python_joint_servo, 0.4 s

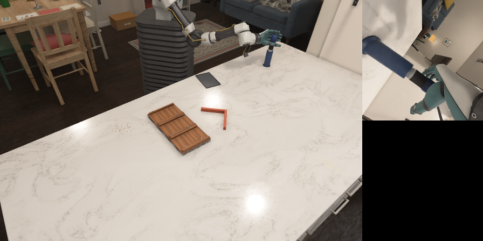R joints 40 9 79 62 -46 -138, 754 -189 162, 99 -5 -9, 4 100 -6, 89, tips 15 -5 125, 21 99 125, 4 99 125, -12 100 121, -27 98 105. Torso joints 276. Base. Camera 577 -1737 832, -21 71 -67, 96 27 -1
arm.servo_j([0.703, 0.151, 1.375, 1.084, -0.807, -2.409])
arm.gripper.move(0.089)
arm.move_thumb(0.015, -0.005, 0.125)
arm.move_index(0.021, 0.099, 0.125)
arm.move_middle(0.004, 0.099, 0.125)
arm.move_ring(-0.012, 0.100, 0.121)
arm.move_little(-0.027, 0.098, 0.105)
torso.move(0.276)
base.move(0.000, 0.000, 0.000)

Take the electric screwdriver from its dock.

arm.servo_j([0.780, 0.155, 1.240, 1.139, -0.793, -2.489])
arm.move_thumb(0.015, -0.005, 0.124)
arm.move_index(0.021, 0.100, 0.125)
arm.move_ring(-0.012, 0.100, 0.122)
arm.move_little(-0.028, 0.099, 0.105)
